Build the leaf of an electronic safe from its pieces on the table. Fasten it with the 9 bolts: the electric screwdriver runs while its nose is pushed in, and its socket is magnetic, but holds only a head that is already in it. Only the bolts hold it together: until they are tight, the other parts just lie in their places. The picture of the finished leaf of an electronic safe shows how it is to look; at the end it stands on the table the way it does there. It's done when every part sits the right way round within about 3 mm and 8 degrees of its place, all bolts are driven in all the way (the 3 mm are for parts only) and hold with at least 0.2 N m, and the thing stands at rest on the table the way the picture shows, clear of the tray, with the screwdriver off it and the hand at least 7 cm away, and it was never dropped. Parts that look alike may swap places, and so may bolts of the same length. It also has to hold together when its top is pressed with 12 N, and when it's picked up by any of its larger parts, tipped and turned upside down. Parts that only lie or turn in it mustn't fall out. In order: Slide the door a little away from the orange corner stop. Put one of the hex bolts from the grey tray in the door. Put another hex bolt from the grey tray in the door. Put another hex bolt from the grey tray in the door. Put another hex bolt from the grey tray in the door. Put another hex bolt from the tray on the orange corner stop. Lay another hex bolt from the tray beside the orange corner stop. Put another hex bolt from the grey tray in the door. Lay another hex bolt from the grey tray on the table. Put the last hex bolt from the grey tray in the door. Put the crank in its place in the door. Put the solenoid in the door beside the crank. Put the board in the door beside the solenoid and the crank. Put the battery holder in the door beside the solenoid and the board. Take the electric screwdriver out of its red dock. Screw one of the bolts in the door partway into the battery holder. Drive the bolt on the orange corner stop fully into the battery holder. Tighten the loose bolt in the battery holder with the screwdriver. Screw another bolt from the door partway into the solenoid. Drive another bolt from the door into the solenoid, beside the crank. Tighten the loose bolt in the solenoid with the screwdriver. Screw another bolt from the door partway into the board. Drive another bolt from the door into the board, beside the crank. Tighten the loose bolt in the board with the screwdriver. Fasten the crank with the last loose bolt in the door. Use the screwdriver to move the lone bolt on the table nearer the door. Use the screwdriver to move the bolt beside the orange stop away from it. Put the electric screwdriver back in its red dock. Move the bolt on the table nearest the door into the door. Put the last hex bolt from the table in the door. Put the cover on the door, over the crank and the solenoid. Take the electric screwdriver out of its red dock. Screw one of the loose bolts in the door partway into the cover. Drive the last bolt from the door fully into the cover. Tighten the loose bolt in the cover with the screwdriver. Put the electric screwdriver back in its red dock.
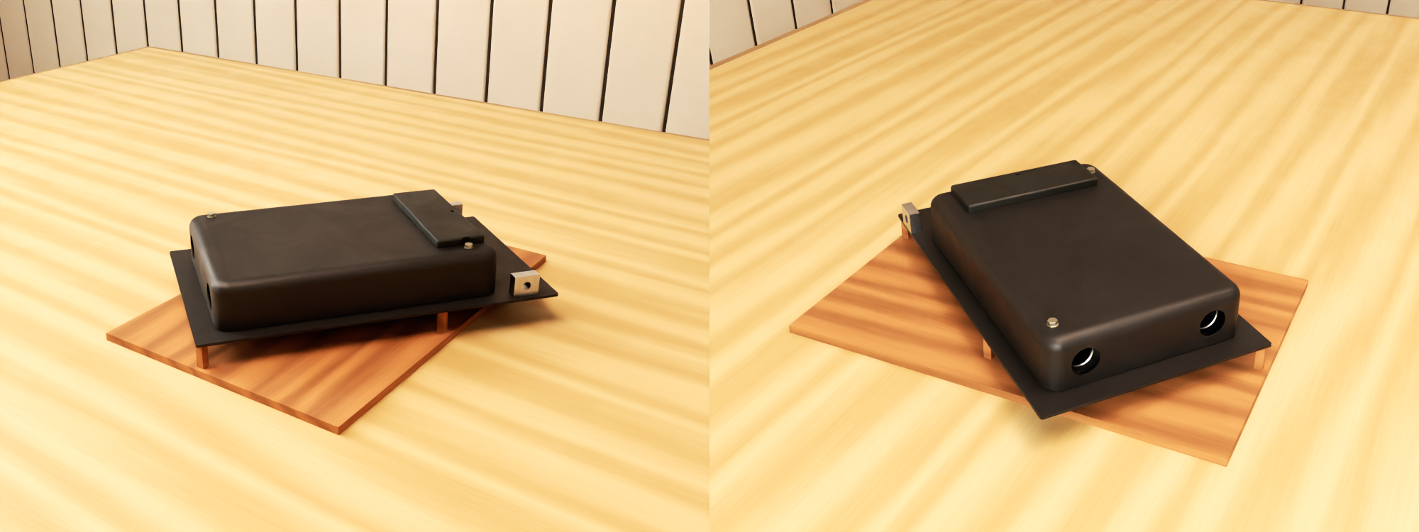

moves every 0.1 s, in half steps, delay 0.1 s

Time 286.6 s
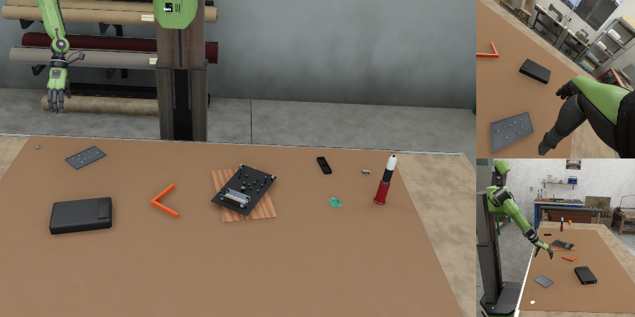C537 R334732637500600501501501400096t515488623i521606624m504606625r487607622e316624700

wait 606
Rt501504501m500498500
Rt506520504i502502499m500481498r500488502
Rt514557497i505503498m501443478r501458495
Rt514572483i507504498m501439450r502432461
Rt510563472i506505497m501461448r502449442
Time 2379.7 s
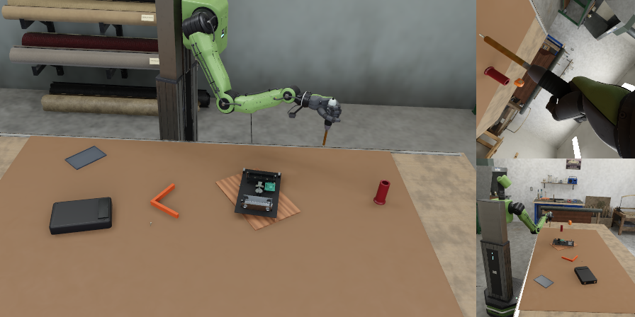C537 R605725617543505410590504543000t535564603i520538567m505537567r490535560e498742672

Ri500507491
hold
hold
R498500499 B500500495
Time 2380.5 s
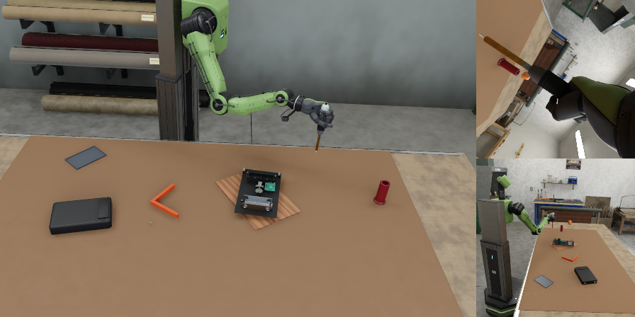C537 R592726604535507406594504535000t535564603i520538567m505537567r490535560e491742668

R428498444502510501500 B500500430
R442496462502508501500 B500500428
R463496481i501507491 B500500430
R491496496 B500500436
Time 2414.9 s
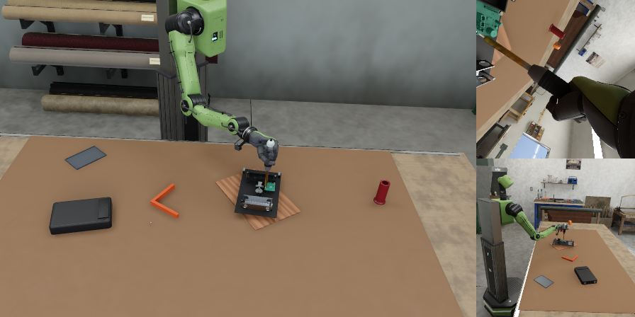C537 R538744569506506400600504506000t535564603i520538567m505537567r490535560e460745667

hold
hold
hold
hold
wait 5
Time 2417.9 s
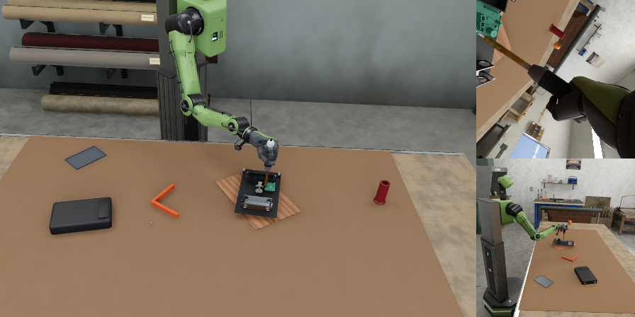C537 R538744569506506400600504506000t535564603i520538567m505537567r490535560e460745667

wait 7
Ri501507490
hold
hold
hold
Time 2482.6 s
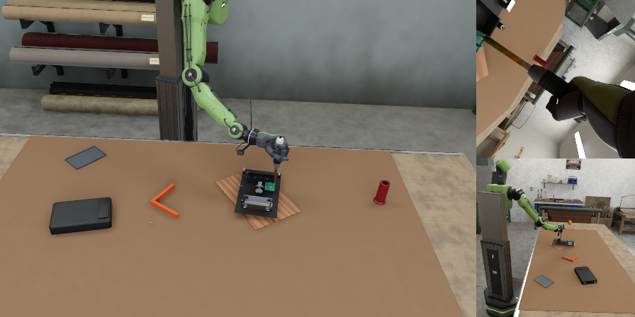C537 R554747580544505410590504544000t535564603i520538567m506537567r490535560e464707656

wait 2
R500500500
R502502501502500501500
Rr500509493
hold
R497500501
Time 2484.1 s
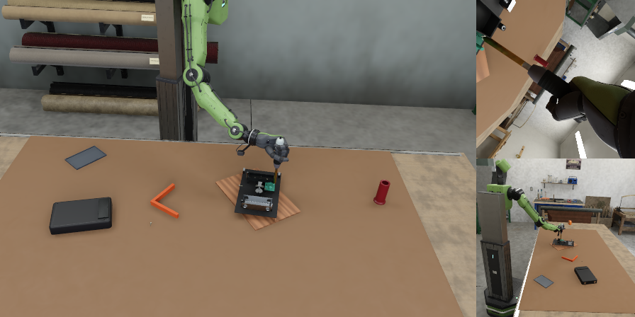C537 R554748579543506410590503543000t535564603i520538567m505537567r491535560e465707656

R501506498
R501508498
R499508497
hold
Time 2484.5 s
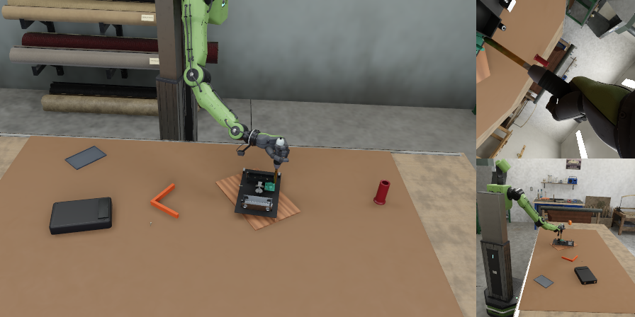C537 R554748579543506410590503543000t535564603i520538567m505537567r491535560e465707656

R499506497499500502500m500510493
hold
hold
R501504498498500499500
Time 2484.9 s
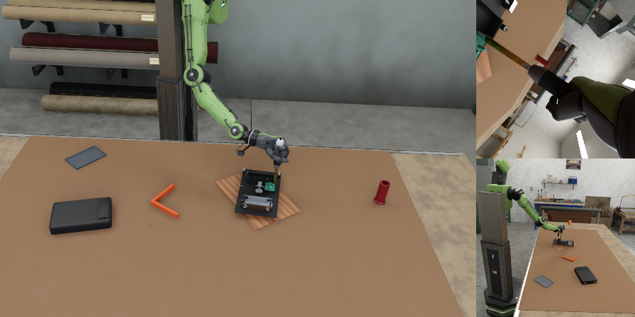C537 R553748579542507410590504543000t535564603i520538567m505537567r491535560e465707656

Ri501507491m501510492
hold
hold
hold
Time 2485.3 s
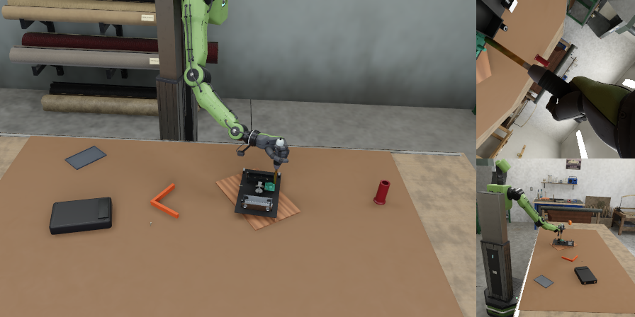C537 R554748579542506410590504543000t535564603i520538567m506537567r491535560e466707656

hold
hold
hold
hold
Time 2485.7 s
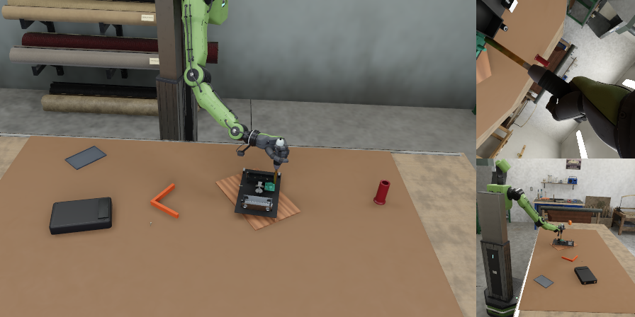C537 R553748579542506410590504543000t535564603i520538567m506537567r491535560e466707656

Rm499510492
hold
hold
hold
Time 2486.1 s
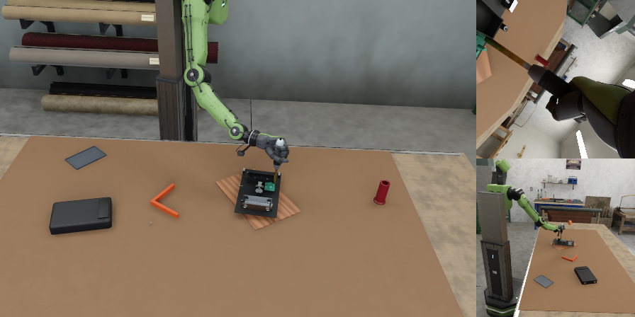C537 R554748579542506410590504543000t535564603i520538567m505537567r491535560e466707656

hold
hold
hold
hold
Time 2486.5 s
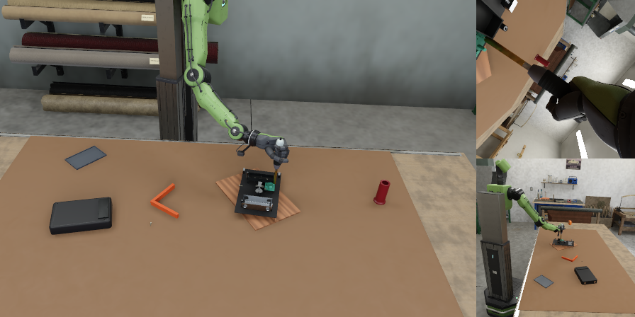C537 R554748579542506410590504543000t535564603i520538567m505537567r491535560e466707656

Rm500510492
R501506498
R501508498
hold
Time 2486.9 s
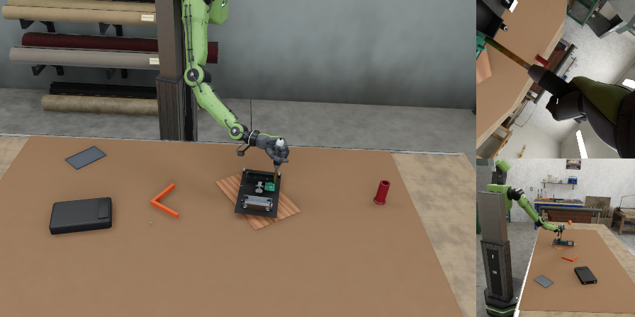C537 R554749579542506410590503543000t535564603i520538567m505537567r491535560e466707656

R501508498
hold
hold
hold
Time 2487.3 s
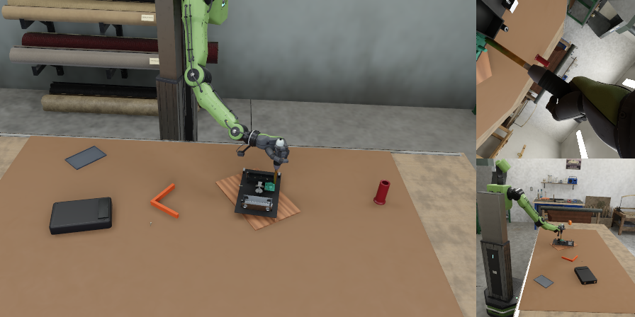C537 R554749579542506410590504543000t535564603i520538567m505537567r491535560e466707656

hold
Rm501510492
hold
hold
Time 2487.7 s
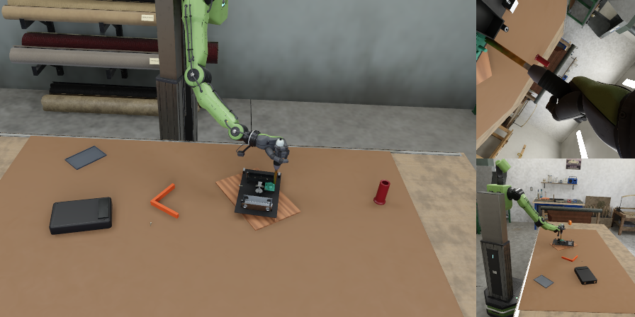C537 R554749579542506410590504543000t535564603i520538567m506537567r491535560e466707656

R502508496
Rr499510493
hold
R501508498500500500500m500510492
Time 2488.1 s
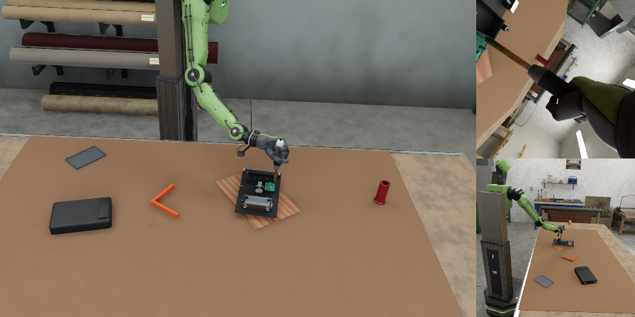C537 R554749579542506409591504542000t535564603i520538567m506537567r490535560e466707656

hold
hold
Rm499510492
R502508496
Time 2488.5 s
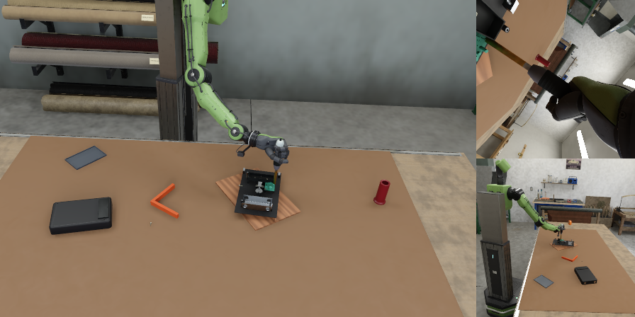C537 R553749579542507409591504542000t535564603i520538567m506537567r490535560e466707656

hold
hold
hold
R502508496
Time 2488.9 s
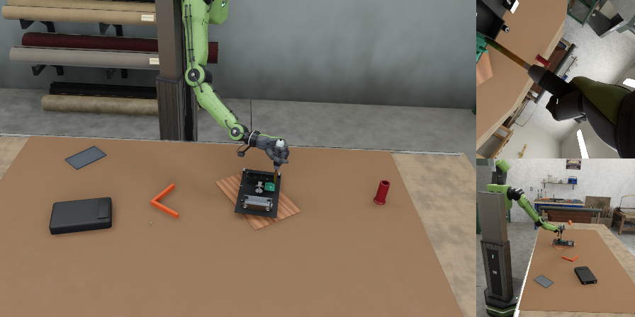C537 R554749579542507409591503542000t535564603i520538568m505537567r490535561e467707656

R502508495498502499500
Rr499509493
hold
Rm501510492
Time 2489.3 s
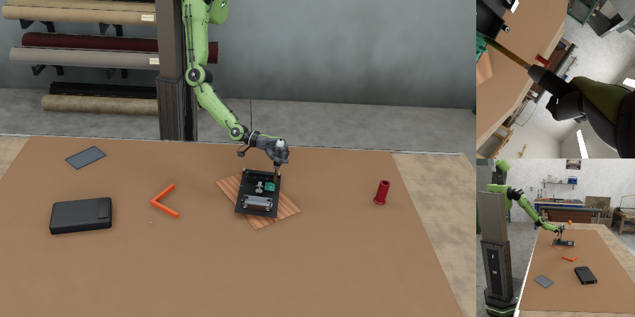C537 R554749579542506409591503542000t535564603i520538567m505537567r490535561e467707656

hold
hold
hold
hold
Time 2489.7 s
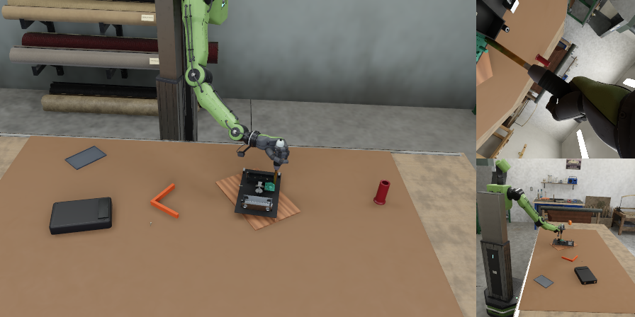C537 R554749579542507409591503542000t535564603i520538567m506537567r490535561e467707656

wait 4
Rm500510492
Rr500509492
hold
hold
hold
Rm499510492
hold
hold
Ri500507490
hold
hold
Rm500510492
R501502498497500501500r499509493
R500498500497498501500i501507491
R497496501498498499500
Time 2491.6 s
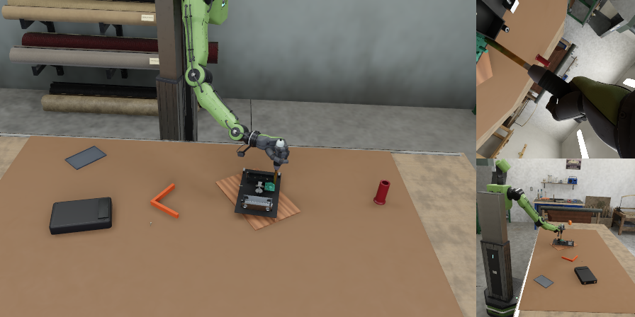C537 R554749579542507409591504542000t535564603i520538567m505537567r491535560e467707656

R497496501m501510492
R499492502498498499500
R500490504
R500488504500498500500
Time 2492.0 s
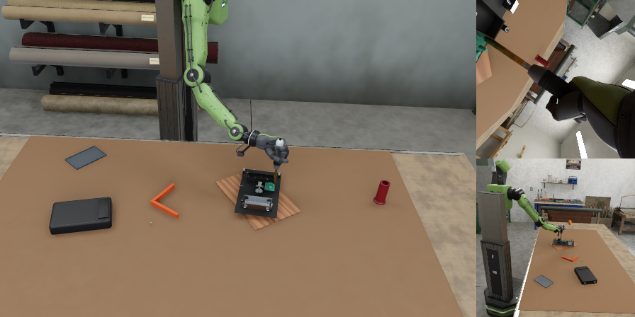C537 R553749579543506410590504543000t535564603i520538567m506537567r490535560e465707656

hold
R498492504
hold
Rm499510492
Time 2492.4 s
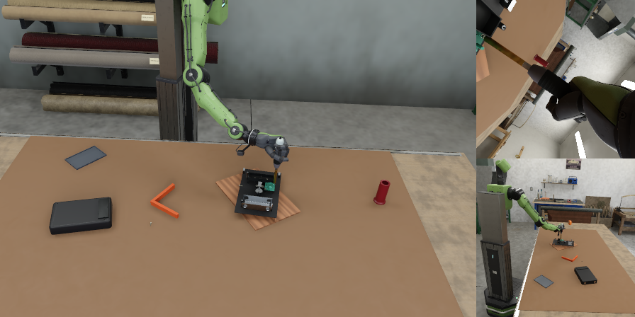C537 R554747579544506410590504544000t535564603i520538567m506537567r490535560e464707656

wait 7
Rm500510493
hold
hold
hold
hold
hold
R499496502i501507491
R499492502
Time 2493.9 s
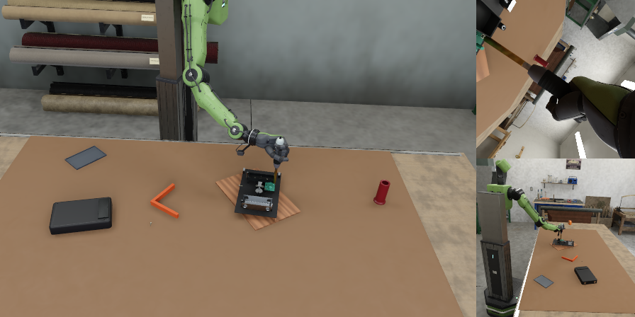C537 R554747579544506410590504544000t535564603i520538567m505537567r490535560e464707656

R499486502
R501482503499498502500
R501484503
Rm500510492
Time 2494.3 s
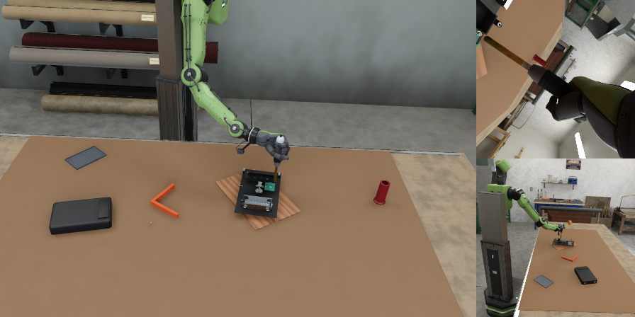C537 R554745580544505411589505545000t535564603i520538567m505537567r490535560e462706655

R499496502
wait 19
Rr499510494
hold
hold
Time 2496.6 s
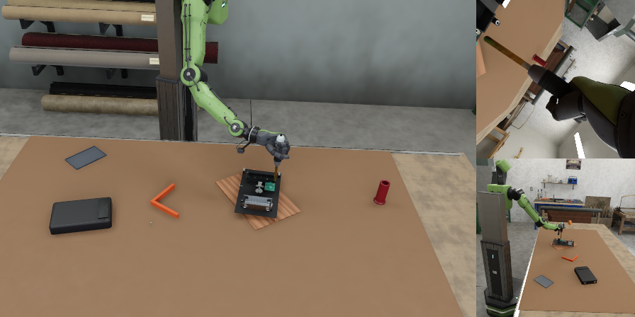C537 R554744580545505411589505545000t535564603i520538567m505537567r490535560e462706655

hold
hold
hold
Rm500509492r499509493
hold
hold
hold
hold
hold
Ri501507490
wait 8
Ri500507490
hold
Rr500509493
hold
hold
hold
hold
hold
hold
Ri501507491r499509493
hold
hold
Rm500510492
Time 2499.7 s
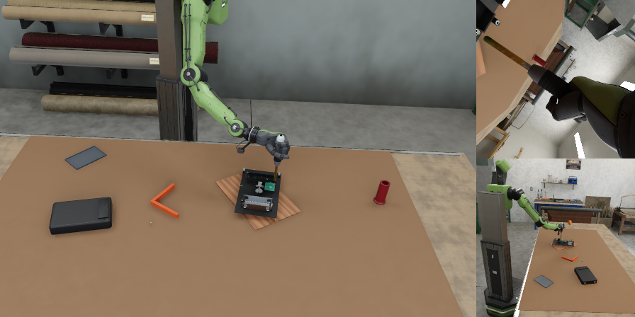C537 R554744580545505411589505545000t535564603i520538567m506537567r490535560e462706655

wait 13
Rr499509493
hold
hold
hold
Rm500510493
hold
hold
hold
hold
hold
hold
hold
hold
hold
R497496501507500499500
R495494498519502497500m500509492
R490492493529506493500
R488492492535508491500
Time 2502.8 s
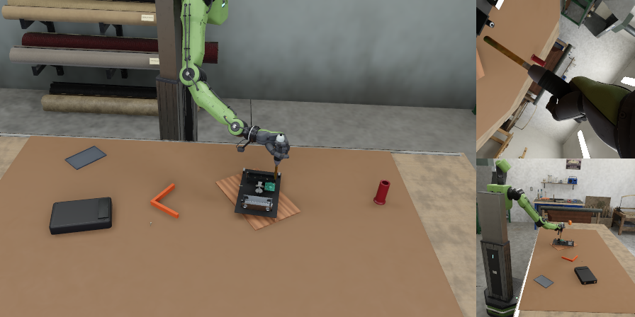C537 R553744579543512411590500544000t535564603i520538567m506537567r490535560e461706654

R489492495535508491500
R489490495535508491500
R488490497535508490500
R491488496535510490500
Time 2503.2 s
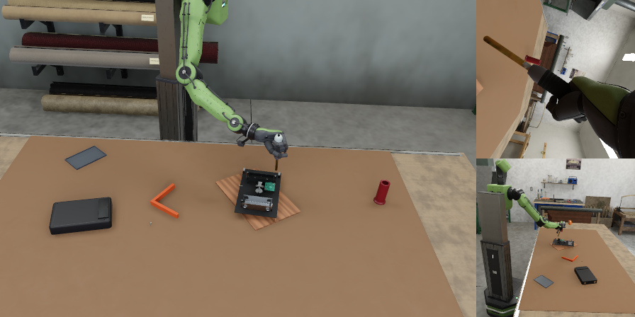C537 R551743577539533414592482535000t535564603i520538567m506537567r490535560e457703652

R490488498535510490500
R489488500535510490500
R490488502535510490500
R492486503534512489500
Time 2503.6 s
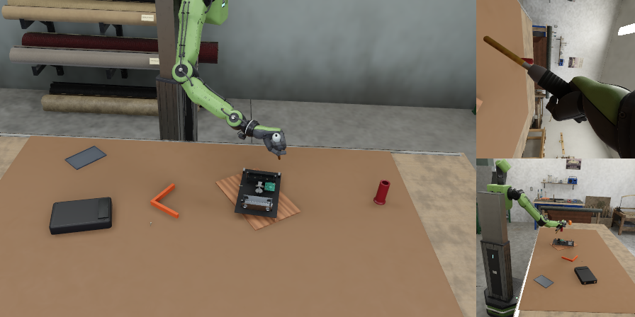C537 R549742577537548420592469523000t535564603i520538567m506537567r490535560e454701650

R490484502534512489500m499510492
R489484504534512489500
R491484505534514489500
R491482505532514488500
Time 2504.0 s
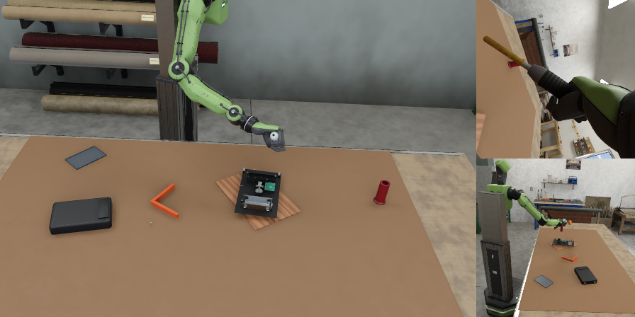C537 R547739578534564431590456504000t535564603i520538567m505537567r490535560e450697647

R491482505533514486500
R493480506533514486500m500510492
R492480507533514486500
R494480508531516485500
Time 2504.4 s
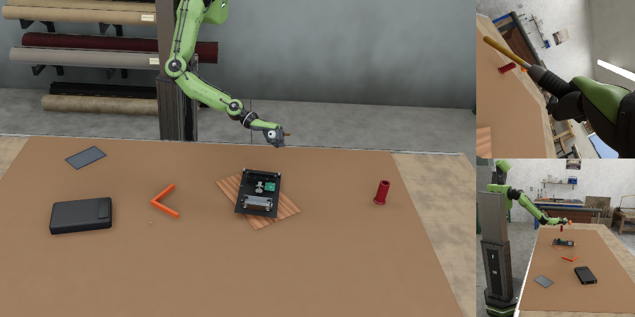C537 R546736579535574442585450487000t535564603i520538567m505537567r490535560e448695645

R493480510531516485500
R495478511531516485500
R498482510525514487500
R499488508517508492500m501510492
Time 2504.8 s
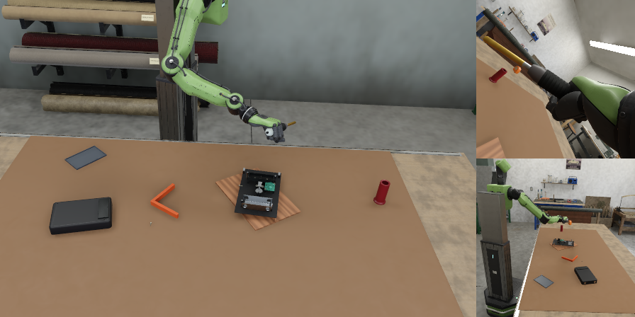C537 R546733581537581454577446467000t535564603i520538567m505537567r490535560e445691643

hold
R499498502502500501500
R499500502
hold
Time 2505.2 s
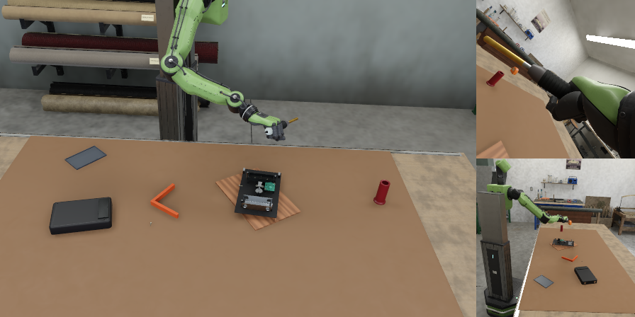C537 R546732581537582456575446462000t535564603i520538567m506537567r490535560e444691642

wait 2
R504498506i501507491 B500500507
R519498517499498497500m500510493 B500500522
R546498539497494497500 B500500542
R572500559495492496500 B500500557
